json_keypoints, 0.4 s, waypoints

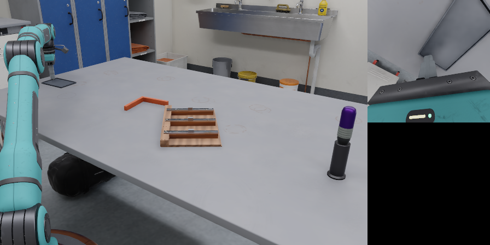R 406 962 22, 1 0 -100, -29 -96 0, 0. Base. Camera 40 -858 526, 49 77 -41, 84 -54 -1
{"arm": {"points": [405.2, 961.7, 142.0, 408.7, 971.4, 22.0, 403.0, 952.2, 21.9]}, "base": [0.0, 0.0, 0.000]}

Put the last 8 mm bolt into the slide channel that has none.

{"arm": {"points": [403.9, 961.5, 149.2, 407.6, 971.4, 29.3, 401.9, 952.2, 29.2]}}
